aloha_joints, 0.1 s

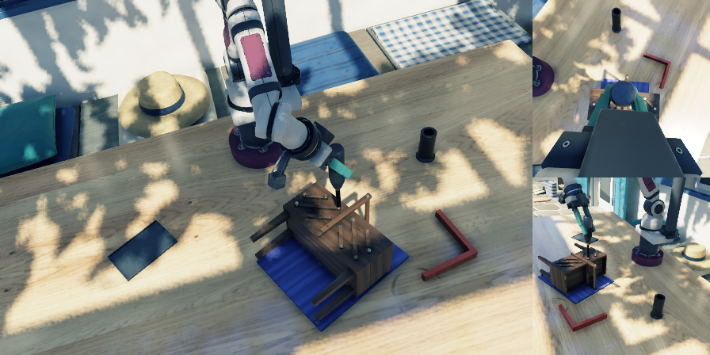R joints 1 25 91 0 96 -153, 367 108 249, -22 48 -85, 91 41 0, 32. Camera 971 -83 947, -67 5 -74, 24 96 -14
[0.021, 0.433, 1.587, -0.004, 1.678, -2.679, 0.40]

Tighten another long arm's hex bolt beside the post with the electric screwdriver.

[0.020, 0.437, 1.598, 0.003, 1.662, -2.678, 0.00]
